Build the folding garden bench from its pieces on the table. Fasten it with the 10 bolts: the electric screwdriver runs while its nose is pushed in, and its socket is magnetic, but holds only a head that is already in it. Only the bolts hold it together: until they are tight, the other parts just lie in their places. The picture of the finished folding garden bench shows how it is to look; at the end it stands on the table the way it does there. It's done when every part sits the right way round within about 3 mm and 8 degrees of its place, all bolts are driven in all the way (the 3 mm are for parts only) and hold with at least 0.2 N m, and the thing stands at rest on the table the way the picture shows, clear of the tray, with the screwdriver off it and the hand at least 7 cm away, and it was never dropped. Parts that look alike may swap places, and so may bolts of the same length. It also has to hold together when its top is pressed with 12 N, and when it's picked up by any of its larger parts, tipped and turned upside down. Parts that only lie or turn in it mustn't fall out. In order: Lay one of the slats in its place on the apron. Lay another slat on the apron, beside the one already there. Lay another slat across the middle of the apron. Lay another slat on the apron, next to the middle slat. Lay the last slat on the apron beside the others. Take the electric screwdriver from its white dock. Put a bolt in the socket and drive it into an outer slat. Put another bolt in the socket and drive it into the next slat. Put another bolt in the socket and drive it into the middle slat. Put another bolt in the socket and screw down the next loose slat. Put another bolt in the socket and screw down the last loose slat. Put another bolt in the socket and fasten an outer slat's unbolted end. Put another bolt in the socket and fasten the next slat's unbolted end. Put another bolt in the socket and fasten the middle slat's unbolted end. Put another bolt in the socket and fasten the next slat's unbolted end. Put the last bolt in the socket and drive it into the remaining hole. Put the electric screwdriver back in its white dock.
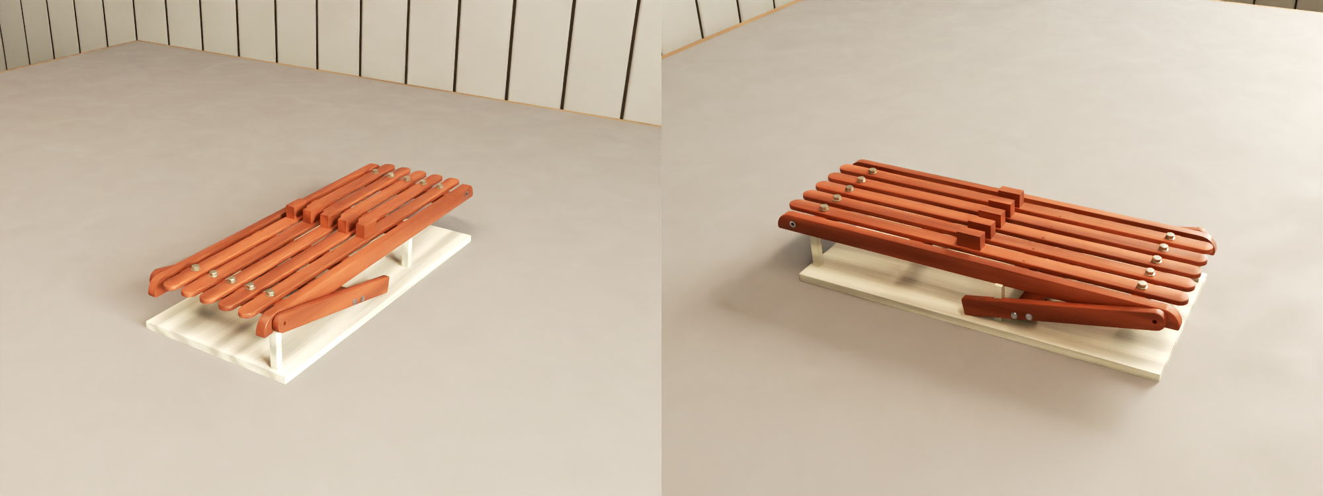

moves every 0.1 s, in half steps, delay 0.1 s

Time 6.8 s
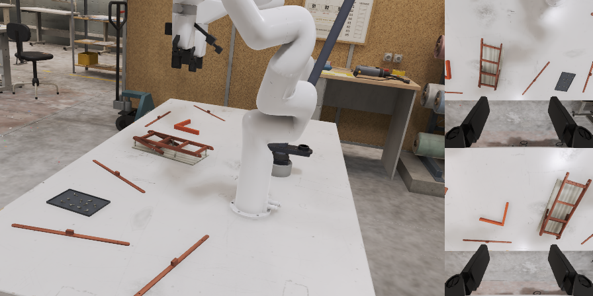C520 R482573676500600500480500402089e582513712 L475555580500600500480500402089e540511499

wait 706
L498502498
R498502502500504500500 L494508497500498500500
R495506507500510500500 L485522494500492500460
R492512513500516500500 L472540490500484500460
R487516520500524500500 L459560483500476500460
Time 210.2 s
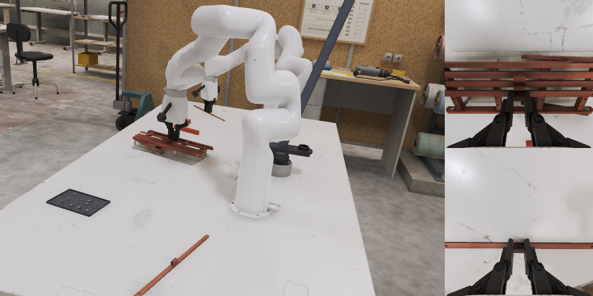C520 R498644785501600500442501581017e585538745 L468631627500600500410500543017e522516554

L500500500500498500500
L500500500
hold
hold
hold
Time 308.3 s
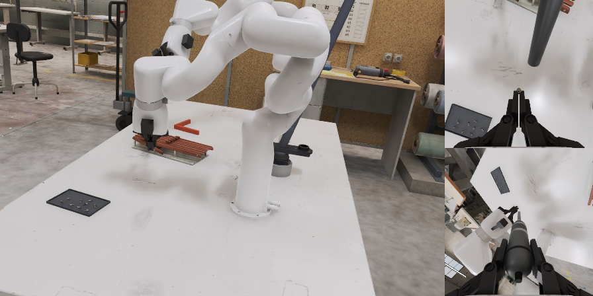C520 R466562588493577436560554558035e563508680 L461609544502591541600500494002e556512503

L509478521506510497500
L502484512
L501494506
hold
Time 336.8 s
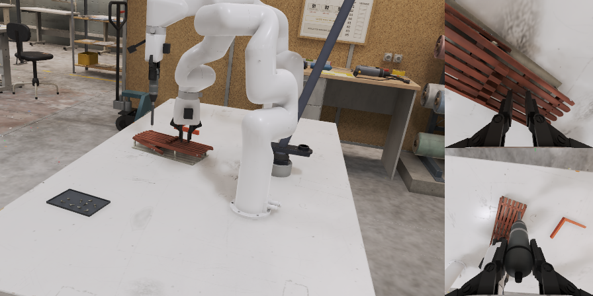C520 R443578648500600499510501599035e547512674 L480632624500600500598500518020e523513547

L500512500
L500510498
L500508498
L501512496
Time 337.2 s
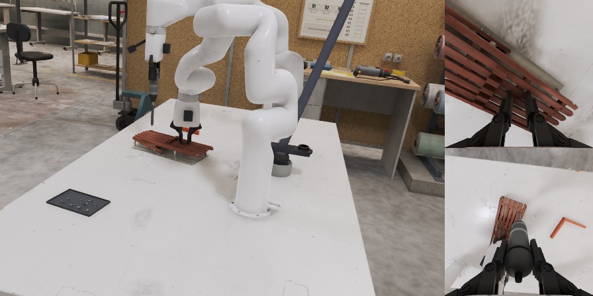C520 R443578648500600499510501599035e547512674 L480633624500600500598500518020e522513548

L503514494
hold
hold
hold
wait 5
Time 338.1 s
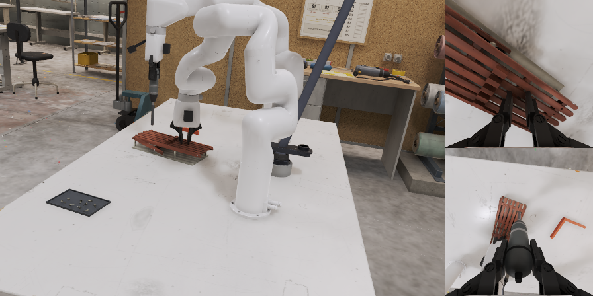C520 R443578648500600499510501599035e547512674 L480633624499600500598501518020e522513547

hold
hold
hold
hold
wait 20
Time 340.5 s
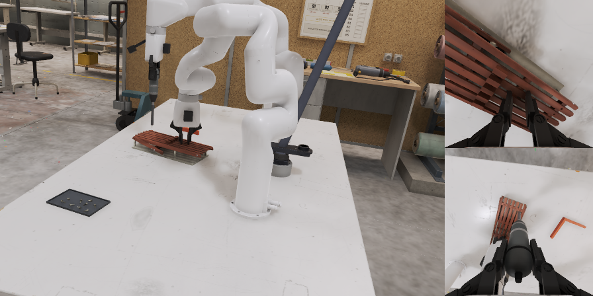C520 R443578648500600499510501599035e547512674 L480633624499600500598501518020e522513547

hold
hold
hold
hold
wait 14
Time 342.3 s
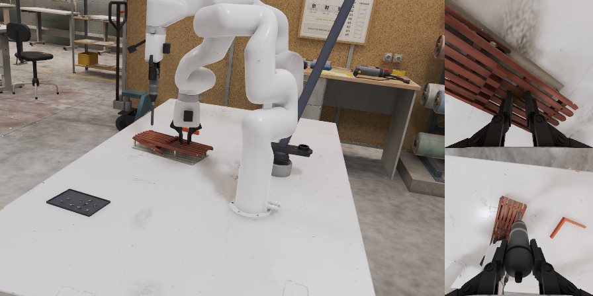C520 R443578648500600499510501599035e547512674 L480633624499600500598501518020e522513547

hold
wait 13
R500504500
R498514502
R498518502
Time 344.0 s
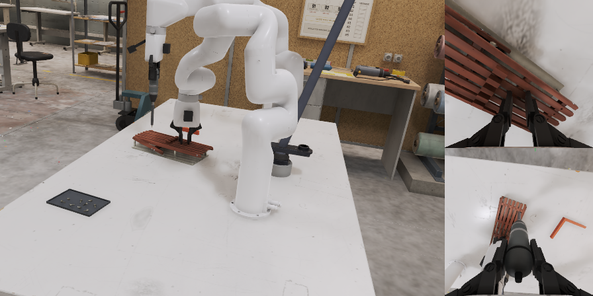C520 R443580648500600499510501599035e547512674 L480633624499600500598501518020e522513547

R500518502
R500510500
R500508500
R500504498
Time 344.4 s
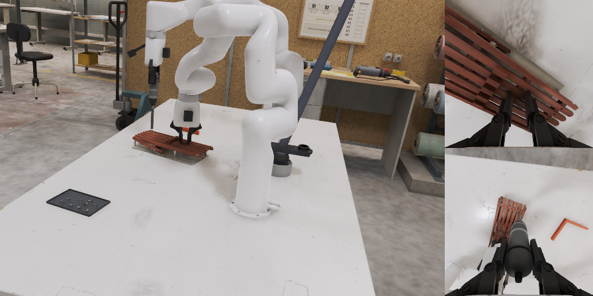C520 R443583648500600499510501599035e547513673 L480633624499600500598501518020e522513547

R502504500
R500502500
R500502500
hold
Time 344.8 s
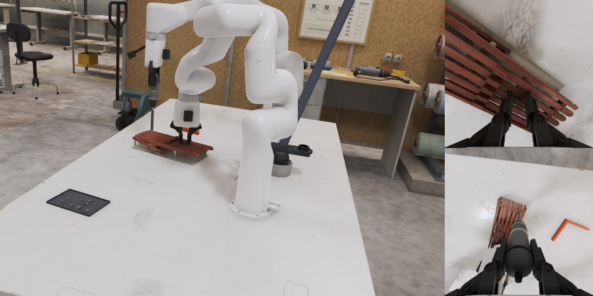C520 R443584648500600499510501599035e547513673 L480633624499600500598500518020e522513547

hold
hold
hold
hold
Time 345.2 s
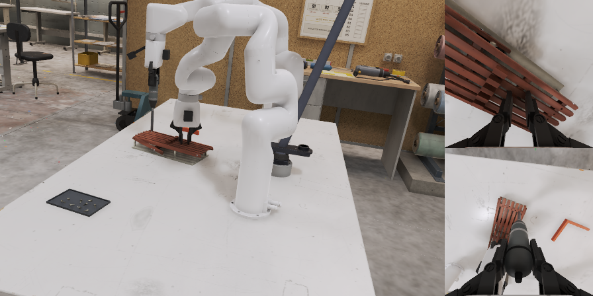C520 R443584648500600499510501599035e547513673 L480633624499600500598500518020e522513547

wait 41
R500500500
R498502500
R498504500
hold
hold
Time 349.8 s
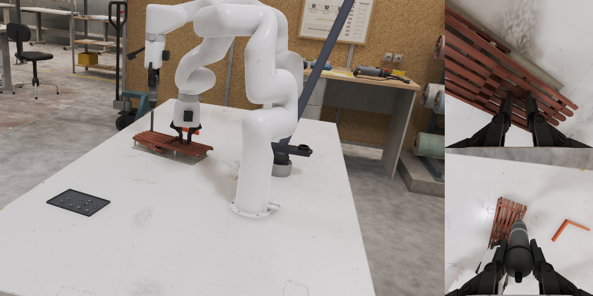C520 R443585648501600499510501599035e546513673 L480633624499600500598500518020e522513547

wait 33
R500500500
R502502500
R502506500
R502510500
R500512500
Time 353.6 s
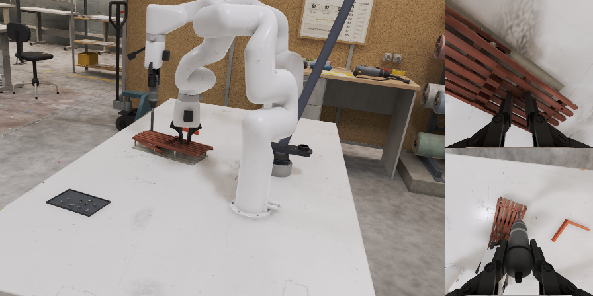C520 R443585648500600499510501599035e546513673 L480633624499600500598500518020e522513547

R500512500
R500512500
hold
hold
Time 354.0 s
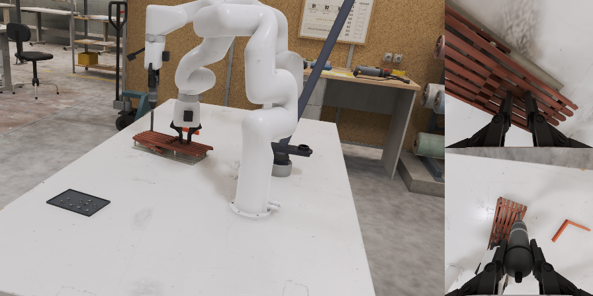C520 R443586648501600499510501599035e546513673 L480633624499600500598500518020e522513547

hold
hold
R502512500
hold
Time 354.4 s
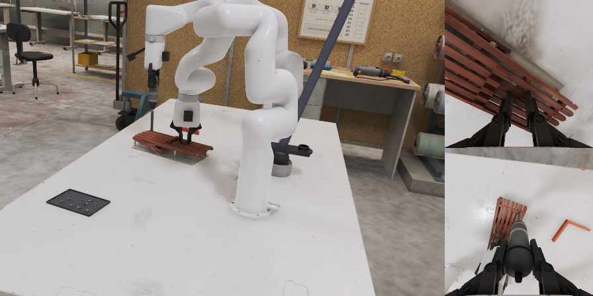C520 R443586648501600499510501599035e546513673 L480633624499600500598501518020e522513547

hold
R500510500
hold
hold
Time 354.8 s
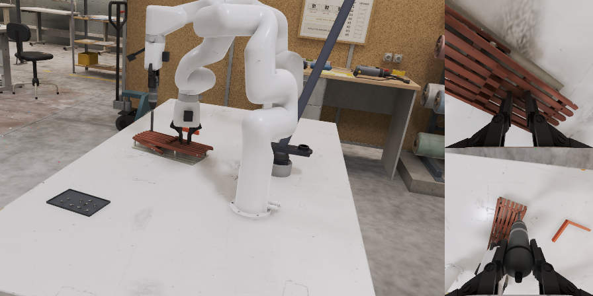C520 R443586648501600499510501599035e546513673 L480633624499600500598501518020e522513547

hold
hold
hold
R500512500
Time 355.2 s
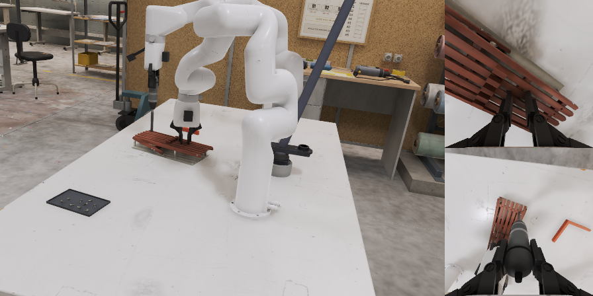C520 R443586648501600499510501599035e546513673 L480633624499600500598501518020e522513547

hold
hold
hold
R502510500
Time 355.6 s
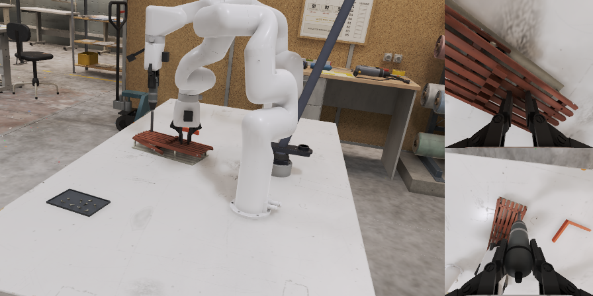C520 R443587648501600499510501599035e546513673 L480633624499600500598501518020e522513547

hold
hold
hold
hold
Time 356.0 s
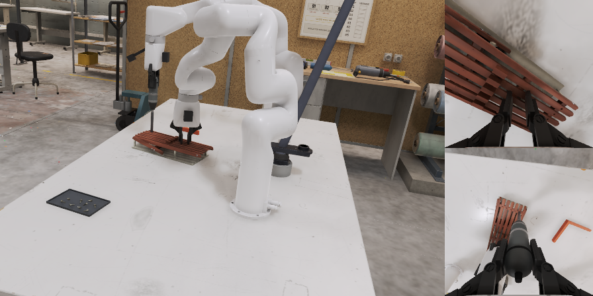C520 R443587648501600499510501599035e546513673 L480633624499600500598501518020e522513547

R500512500
hold
hold
hold
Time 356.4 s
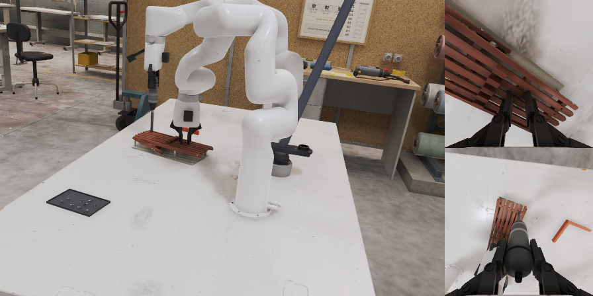C520 R443587648501600499510501600035e546513673 L480633624499600500598500518020e522513547

hold
R502510502
R502508502
R500502502
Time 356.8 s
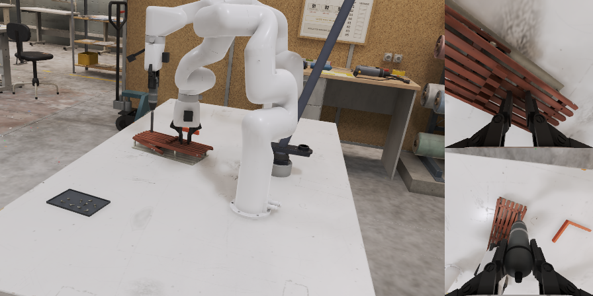C520 R443587648500600499510501599035e546513673 L480633624499600500598501518020e522513547

R500494500
R500496500
hold
R500498500
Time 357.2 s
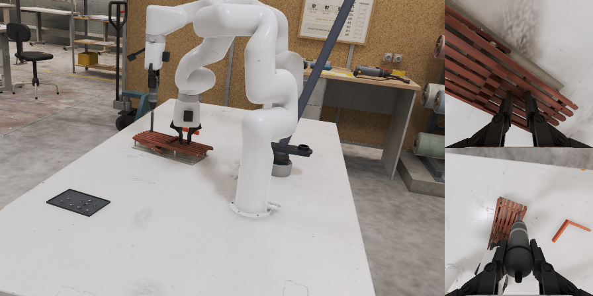C520 R443586648500600499510501599035e546513673 L480633624499600500598500518020e522513547

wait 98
R500494500
R500488500
R500486500 L503512494
L503508494
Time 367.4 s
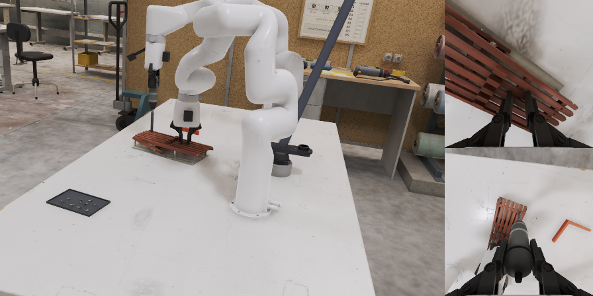C520 R443585648500600498510502599035e547513674 L480633624499600500598500518020e522513547

R500496500 L503496490
L500480486
L487460478498500500500
L477448465498500498489
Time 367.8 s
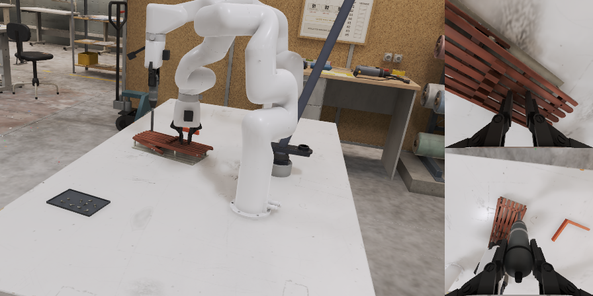C520 R443584648500600499510501599035e547513673 L479631622500600500598500518020e524511544

L466454440494500499500
L457464423492500499500
R500496500 L449474410492500497500
R500492500 L444482403492500497500
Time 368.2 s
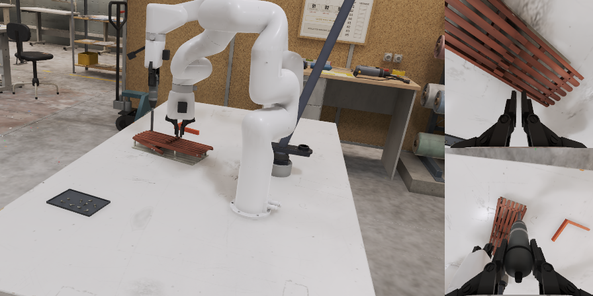C520 R443584648500600499510501599035e547513673 L472622608500600496598501518008e529509536

R500480498 L444490401492500497500
R501464496496500501500 L447494406492502499500
R508448483490500501500 L447498404492500499500
R514436470484500502500 L447498406492500499500
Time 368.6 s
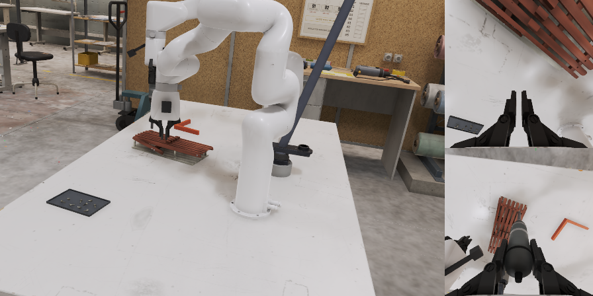C520 R443580647500600497510503599035e548512674 L460620588502600490598500517008e530508532

R525432446478500501500 L446502402492500499500
R531432431474500503500 L449504404492502499500
R539440414470500504500 L446506400492500499500
R544450405468500504500 L444506401492500499500
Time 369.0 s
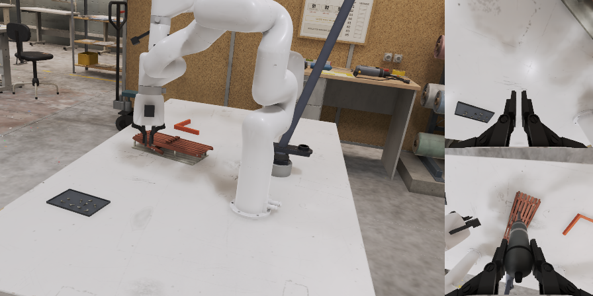C520 R449566635498598480510520597035e554510678 L449620567503599485599500517008e528508530

R546462405468500502500 L445508405492500499500
R545470403468500502500 L445508407492500499500
R543476397466500503500 L444512401492500499500
R541486398468500504500 L446514402492500499500
